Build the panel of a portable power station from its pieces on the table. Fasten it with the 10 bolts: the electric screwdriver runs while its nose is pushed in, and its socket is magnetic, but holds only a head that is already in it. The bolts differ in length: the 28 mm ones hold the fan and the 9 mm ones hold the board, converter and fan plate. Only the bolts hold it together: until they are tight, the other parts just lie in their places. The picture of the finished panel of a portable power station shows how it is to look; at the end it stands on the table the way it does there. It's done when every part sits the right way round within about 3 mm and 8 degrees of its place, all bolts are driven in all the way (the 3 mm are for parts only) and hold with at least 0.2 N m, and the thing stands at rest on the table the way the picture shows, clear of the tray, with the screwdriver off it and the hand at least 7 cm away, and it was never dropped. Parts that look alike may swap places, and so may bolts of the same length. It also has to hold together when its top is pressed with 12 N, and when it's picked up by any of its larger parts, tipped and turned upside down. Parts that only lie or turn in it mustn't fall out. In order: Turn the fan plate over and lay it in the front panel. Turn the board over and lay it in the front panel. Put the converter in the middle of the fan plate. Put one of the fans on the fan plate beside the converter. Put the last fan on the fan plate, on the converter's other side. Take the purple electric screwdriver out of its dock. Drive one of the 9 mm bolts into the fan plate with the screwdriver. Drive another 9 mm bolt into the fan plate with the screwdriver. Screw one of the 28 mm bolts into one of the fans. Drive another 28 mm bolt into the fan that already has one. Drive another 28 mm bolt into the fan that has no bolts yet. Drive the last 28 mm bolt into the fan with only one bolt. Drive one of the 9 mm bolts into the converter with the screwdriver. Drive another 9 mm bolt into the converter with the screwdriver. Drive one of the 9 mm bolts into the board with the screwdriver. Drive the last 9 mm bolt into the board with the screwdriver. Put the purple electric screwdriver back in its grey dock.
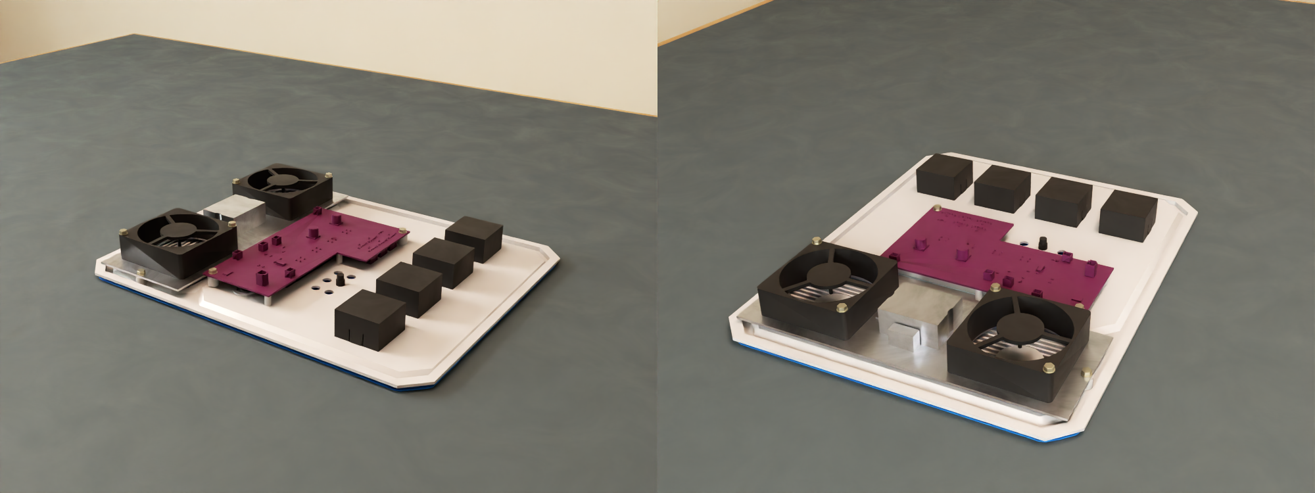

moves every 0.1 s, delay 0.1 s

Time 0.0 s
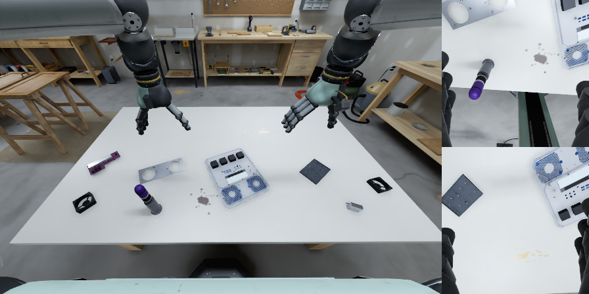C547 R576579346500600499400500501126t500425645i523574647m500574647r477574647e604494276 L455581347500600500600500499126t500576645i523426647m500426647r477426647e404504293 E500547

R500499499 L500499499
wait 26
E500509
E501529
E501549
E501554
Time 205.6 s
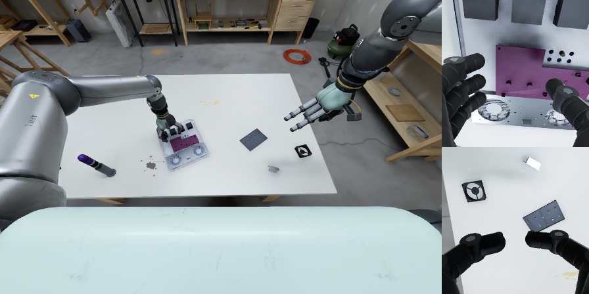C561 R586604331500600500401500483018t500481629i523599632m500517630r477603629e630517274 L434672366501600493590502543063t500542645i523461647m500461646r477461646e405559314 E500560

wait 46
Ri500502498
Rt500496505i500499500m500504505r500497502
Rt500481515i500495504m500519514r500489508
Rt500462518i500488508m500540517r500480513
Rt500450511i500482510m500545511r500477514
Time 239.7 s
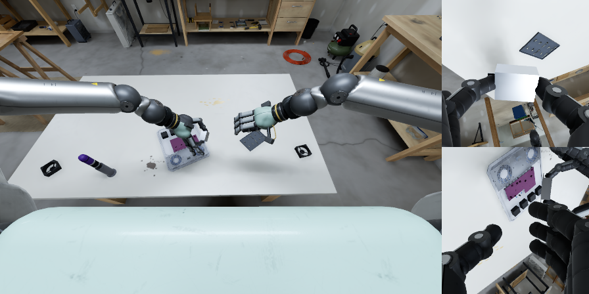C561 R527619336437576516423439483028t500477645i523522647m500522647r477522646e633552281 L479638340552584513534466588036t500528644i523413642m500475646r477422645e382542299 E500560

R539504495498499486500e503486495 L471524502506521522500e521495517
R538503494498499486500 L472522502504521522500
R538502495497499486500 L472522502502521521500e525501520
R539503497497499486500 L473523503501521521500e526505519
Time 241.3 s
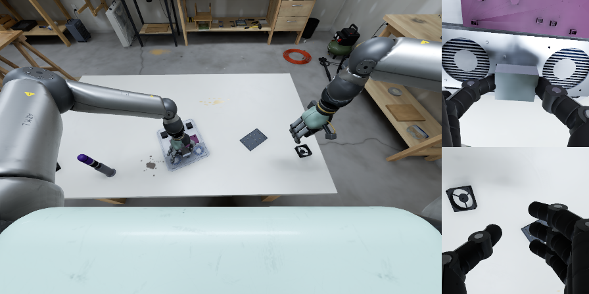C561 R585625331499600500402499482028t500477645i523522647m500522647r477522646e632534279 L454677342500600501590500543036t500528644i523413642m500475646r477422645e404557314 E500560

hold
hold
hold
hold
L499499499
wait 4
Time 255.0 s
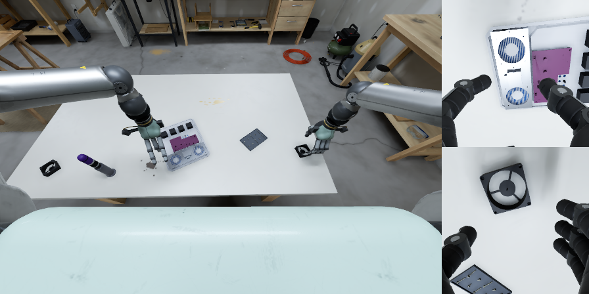C561 R620665345499600499514499401083t500449645i523550647m500550647r477549647e630552285 L431642335501600500463501593050t500535645i523398629m500467646r477398629e376542292 E500560

R505519501500493500500 L480480491499465501500e490488485
R500510500e496510505 L481480492500465500500e490487485
R499504500 L482481493500465500500
L483482493500466500500e493489486
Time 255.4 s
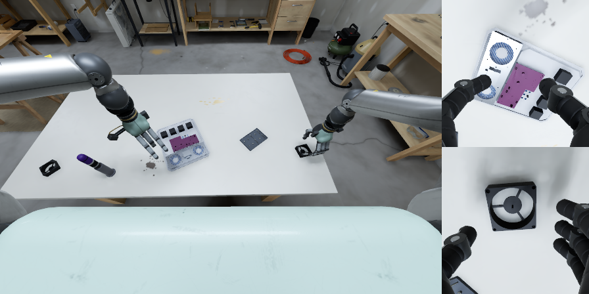C561 R621673346499600499524499403083t500449645i523550647m500550647r477549647e629557286 L423633333500600500420500560050t500535645i523398629m500467646r477398629e371537284 E500560

L486484494500472500500e496488489
R499498499 L489486495500477501500
L492490496500484501500
L494494497500489500500
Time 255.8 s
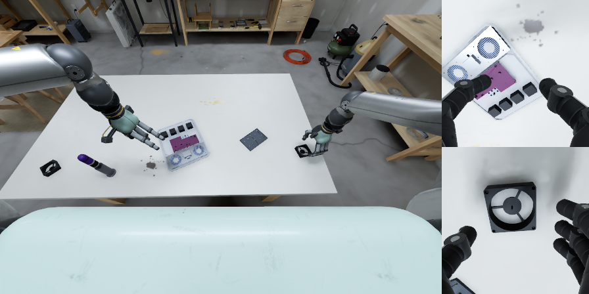C561 R621673346499600499524499403083t500449645i523550647m500550647r477549647e629557286 L417626331500600500403500524050t500535645i523398629m500467646r477398629e368534280 E500560

hold
L499499499
hold
hold
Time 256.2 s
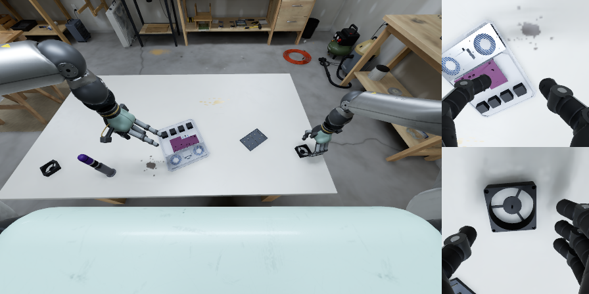C561 R621673346499600499524499403083t500449645i523550647m500550647r477549647e629557286 L416625330500600500401500517050t500535645i523398629m500467646r477398629e368534279 E500560

hold
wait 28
R500502500
R500507501
R499515501501500500500
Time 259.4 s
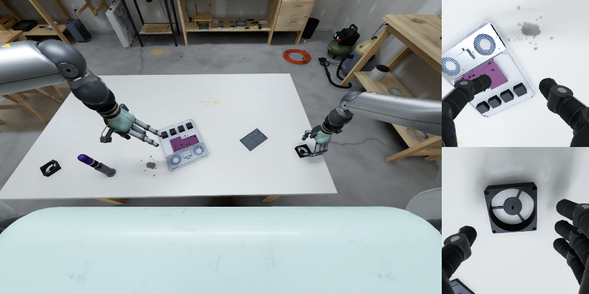C561 R622674346499600499524499403083t500449645i523550647m500550647r477549647e629558287 L416625330500600500402500517050t500535645i523398629m500467646r477398629e368534279 E500560

R499522501
R499522500
R500519499
R500513499501500499500
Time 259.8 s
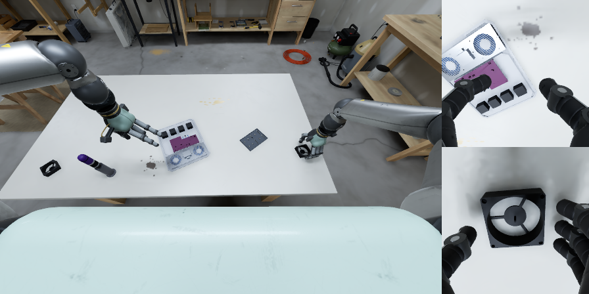C561 R621684347499600500524500403083t500449645i523550647m500550647r477549647e626563289 L416625330500600500402500517050t500535645i523398629m500467646r477398629e368534279 E500560

R500508499
R500504499
hold
hold
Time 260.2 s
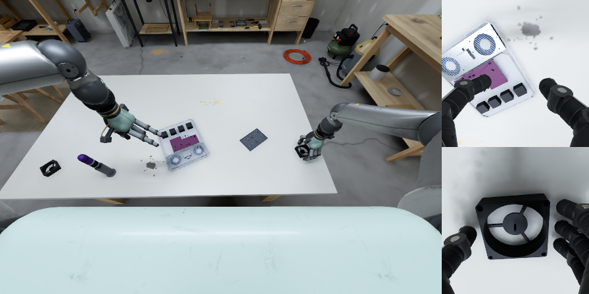C561 R621687347500600500524500403083t500449645i523550647m500550647r477549647e625565290 L416625330500600500402500517050t500535645i523398629m500467646r477398629e368534279 E500560

Rt500503500r500499500
Rt500506500i500497500m500497500r500496500
Rt500509500i500493500m500494500r500492500
Rt500510500i500490500m500490500r500490500
Ri500491500m500490500r500495500
Ri500496500m500496500r500495500
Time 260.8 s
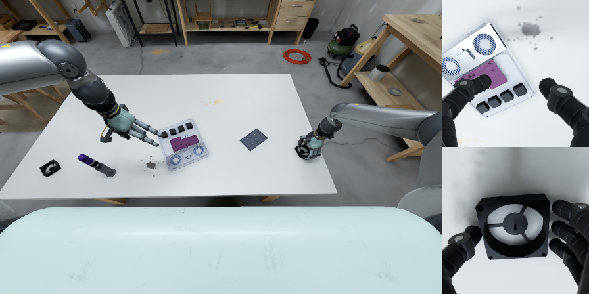C561 R621687347500600500524500403067t500457645i523542647m500542647r477541647e625564290 L416625330500600500402500517050t500535645i523398629m500467646r477398629e368534279 E500560

Rt500499500i500500499m500500499r500499500
Rt500503499i500499499m500499499r500498500
Rt500508499i500496500m500496500r500496500
Rt500510499i500495500m500495500r500495500
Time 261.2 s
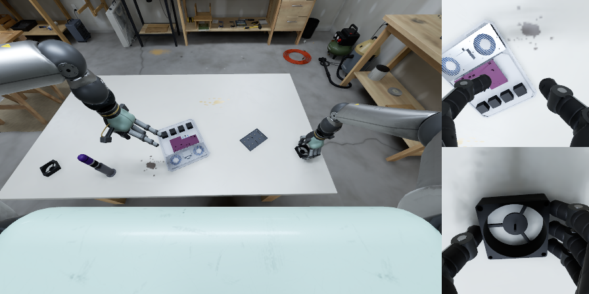C561 R621686347500600500524500403065t500458645i523541647m500541647r477541647e625564290 L416625330500600500402500517050t500535645i523398629m500467646r477398629e368534279 E500560

hold
R500497499t500510498i500494499m500494499r500493499
R500495498
R500492498
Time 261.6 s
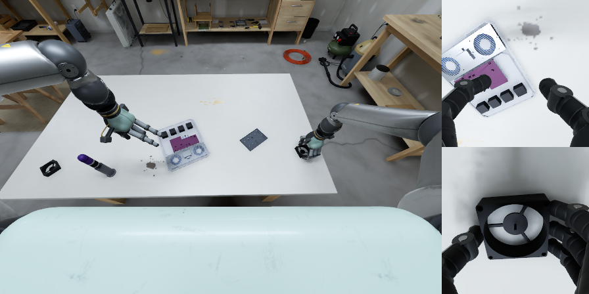C561 R621686347500600500524500403063t500459645i523540647m500540647r477540647e626564289 L416625330500600500402500517050t500535645i523398629m500467646r477398629e368534279 E500560

R500488499t500511499
R500484500i500495500r500495500
R500481499
R500481499
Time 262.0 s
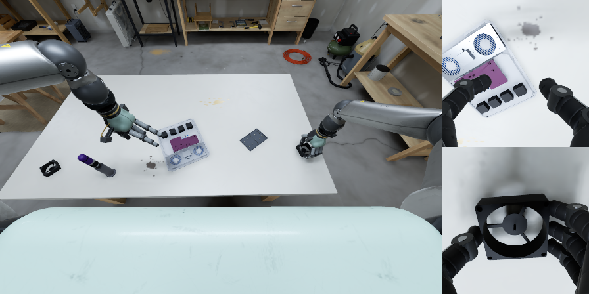C561 R622681347500600501524501403063t500459645i523540647m500540646r477540647e628561288 L416625330500600500402500517050t500535645i523398629m500467646r477398629e368534279 E500560

R500483499r500494499
R499490499
R500496499
hold
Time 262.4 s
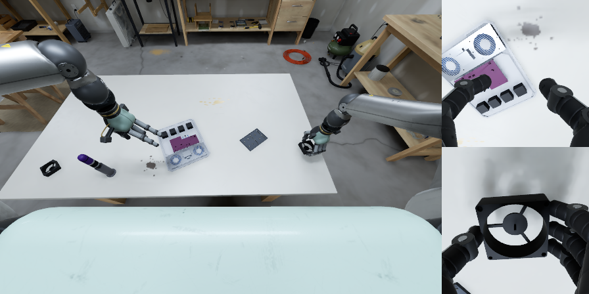C561 R622675347500600501524501403063t500459645i523540647m500540646r477540646e629558287 L416625330500600500402500517050t500535645i523398629m500467646r477398629e368534279 E500560

hold
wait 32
Lt500502501i500501501m500499501r500501501
Lt500511503i500507506m500490503r500507506
Lt500525503i500517512m500475503r500514510
